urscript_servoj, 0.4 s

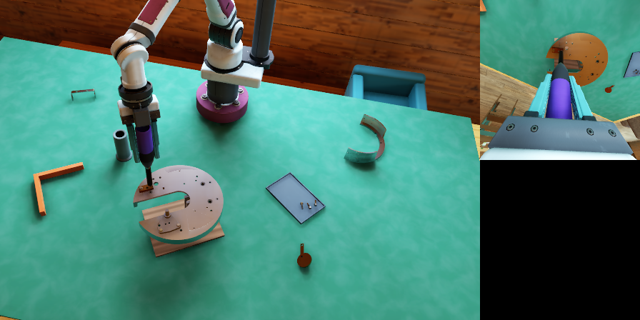R joints 17 22 90 -5 67 -72, 452 -92 244, 24 13 -96, -50 87 -1, 34. Camera 1067 175 1042, -63 -6 -77, -18 98 7
servoj([0.3023, 0.3911, 1.5676, -0.0939, 1.1754, -1.2547])
rq_move(147)

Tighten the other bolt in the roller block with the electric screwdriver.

servoj([0.3016, 0.3928, 1.5797, -0.0852, 1.1590, -1.2534])
rq_move(255)
